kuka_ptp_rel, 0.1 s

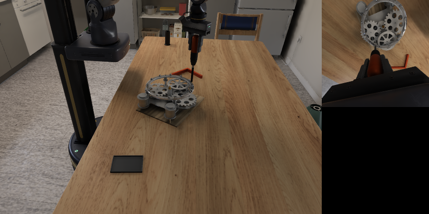R joints 23 45 68 0 67 -83, 550 -211 1043, -1 0 -100, -86 50 1, 33. Torso joints 595. Base. Camera 514 -1245 1439, -9 81 -57, 99 12 1

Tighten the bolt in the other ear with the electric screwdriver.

PTP_REL {A1 -0.02, A2 0.19, A3 0.17, A4 0.00, A5 -0.36, A6 0.02}
GRIP(0.0)
